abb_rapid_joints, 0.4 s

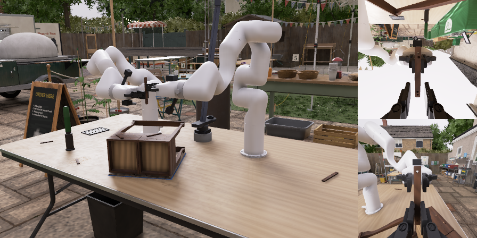R joints 103 -53 -78 142 68 34 -131, 431 -29 315, 0 100 0, 100 0 0, 11. L joints 15 -9 -6 140 95 82 -131, 430 36 353, 0 -100 0, 100 0 0, 26. Camera 1466 958 544, -77 -59 -23, -60 80 -3
T_ROB_R: MoveAbsJ [102.7,-53.4,-77.9,142.0,67.7,34.5,-130.5], vmax, fine, tool0;
T_ROB_R: g_MoveTo 10.7;
T_ROB_L: MoveAbsJ [14.9,-9.4,-6.0,139.8,95.1,82.3,-130.7], vmax, fine, tool0;
T_ROB_L: g_MoveTo 25.6;

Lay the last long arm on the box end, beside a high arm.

T_ROB_R: MoveAbsJ [97.1,-43.6,-74.8,139.9,59.9,38.1,-116.7], vmax, fine, tool0;
T_ROB_R: g_MoveTo 0.2;
T_ROB_L: MoveAbsJ [10.9,-14.9,-16.4,142.9,78.7,87.5,-122.7], vmax, fine, tool0;
T_ROB_L: g_MoveTo 31.6;
